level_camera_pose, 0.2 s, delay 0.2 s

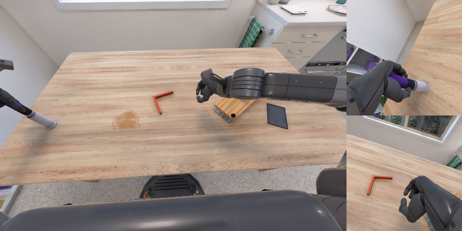R 105 385 337, -38 93 2, 3 -2 100, 1, tips 17 35 106, 18 59 107, 7 43 74, -10 40 66, -21 39 60. L -644 398 290, 2 100 -9, 87 -6 -49, 28, tips 16 -26 123, 23 -68 124, 6 -69 123, -10 -40 63, -21 -39 57. Base. Head -3 53. Camera 558, 0 85 53, 100 -1 0
R526596334462593502503498600001t500500500i500500500m500500500r500500500l500500500 L339600323502600491587494451028t500500500i500500500m500500500r500500500l500500500 B500500500 E500500

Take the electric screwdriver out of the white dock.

L340600322501600491587495451025t500494499i500499501m500499501r500500496l500500496
